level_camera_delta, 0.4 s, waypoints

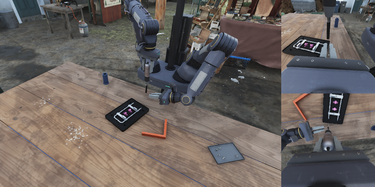R 49 426 751, 0 100 0, -86 0 52, 34. L 83 602 734, -85 28 45, 48 5 88, 7. Base. Camera 1474, 1 63 78, 100 -2 0

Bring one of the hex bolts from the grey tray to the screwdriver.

R475516482500500500466 L561507449442522508501 B500500500
